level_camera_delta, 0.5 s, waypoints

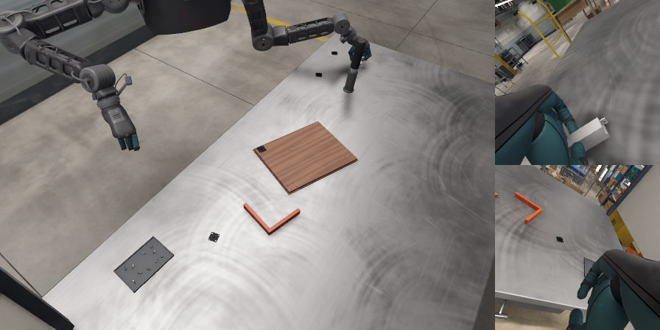R -359 789 747, 0 100 0, 54 0 -84, 7, tips 17 31 107, 18 63 108, 6 43 74, -10 41 66. L 539 952 1461, 10 99 0, -99 10 3, 3, tips 17 -33 106, 19 -60 107, 6 -43 72, -10 -40 64. Base. Camera 962, 0 76 65, 100 0 0

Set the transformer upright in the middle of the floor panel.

R501500500500499500500t500500500i500500500m500500500r500500500 L502500500500500518497t501496499i501504499m500500494r500500495 B500500500
